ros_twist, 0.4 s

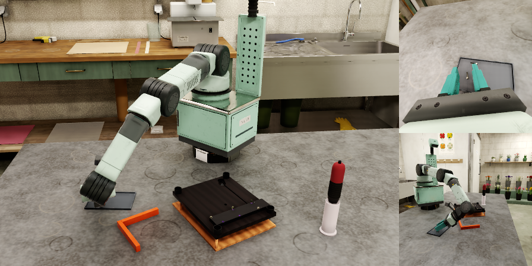R 533 -71 41, -45 -69 -57, -84 54 1, 32. Camera 1141 840 712, -71 -58 -40, -63 78 0

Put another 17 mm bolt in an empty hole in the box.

twist: {linear: {x: -0.001, y: 0.003, z: -0.025}, angular: {x: -0.03, y: -0.01, z: 0.04}}
gripper: {position: 0.014}
